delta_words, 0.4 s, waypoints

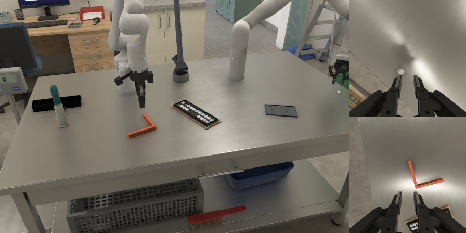R -150 597 1053, 0 100 0, -21 0 98, 26. L 854 711 1426, -1 100 0, -89 -1 45, 26. Camera 778, -1 54 84, 100 2 0

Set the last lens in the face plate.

R right 0 L right 19 down 17 away 2 ccw 3
